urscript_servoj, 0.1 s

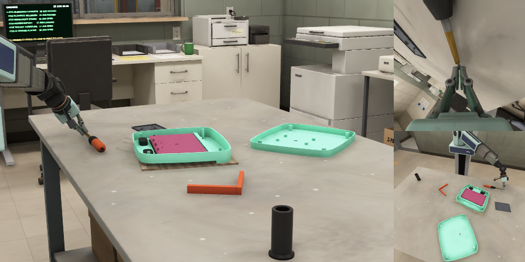R joints -63 72 111 111 -32 -38 -7, 473 656 28, 55 38 -74, -83 14 -54, 2. Torso joints 675. Base. Camera 56 -1239 473, 40 89 -23, 91 -41 -1
servoj([-1.0943, 1.2594, 0.111, 0.111, -0.5544, -0.6622, -0.1260])
rq_move(251)
set_torso([0.675])
set_base([0.000, 0.000, 0.0000])

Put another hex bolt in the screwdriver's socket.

servoj([-1.0882, 1.2561, 0.107, 0.107, -0.5461, -0.6530, -0.1423])
rq_move(255)
set_base([0.000, 0.000, 0.0004])
